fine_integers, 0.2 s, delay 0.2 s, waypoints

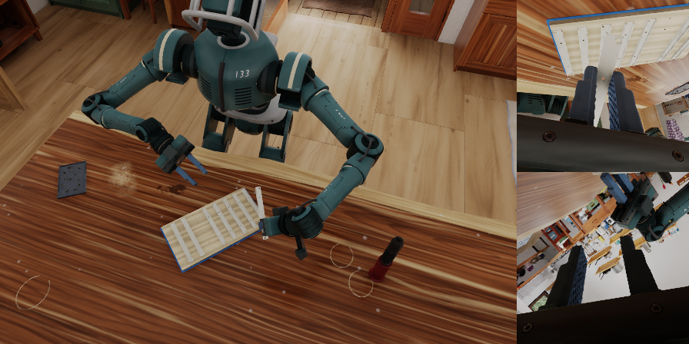R 435 35 221, 36 89 -27, -78 45 44, 34. L 477 253 132, -24 -58 -78, 63 -70 33, 13. Base. Camera 978 407 1072, -57 -20 -80, -32 95 -1
43469,3502,22123,-7002,18900,11263,3429,47709,25305,13211,24390,7898,-5827,1335,0,0,0

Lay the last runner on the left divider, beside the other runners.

42711,3246,26723,-5754,16410,13061,3429,45835,18341,17211,18662,12463,-11883,728,1,-14,0
